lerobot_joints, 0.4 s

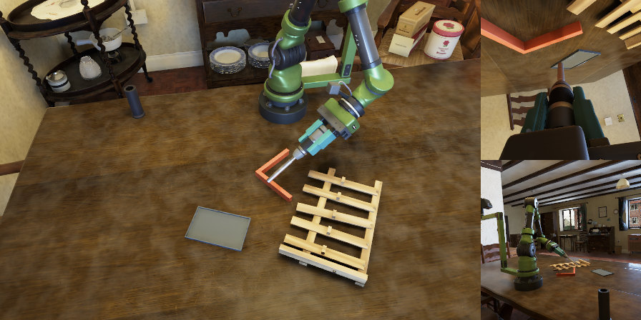R joints -23 16 8 130 -84 82 -58, 320 -11 901, 25 -78 -58, 95 31 1, 29. Camera 884 -242 1508, -66 6 -74, 14 99 -4
{"j1.pos": -23.0, "j2.pos": 15.8, "j3.pos": 8.5, "j4.pos": 130.1, "j5.pos": -84.5, "j6.pos": 82.5, "j7.pos": -58.1, "grip.pos": 31}

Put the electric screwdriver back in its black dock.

{"j1.pos": -14.4, "j2.pos": 11.1, "j3.pos": 3.4, "j4.pos": 127.6, "j5.pos": -75.4, "j6.pos": 80.8, "j7.pos": -64.2, "grip.pos": 0}
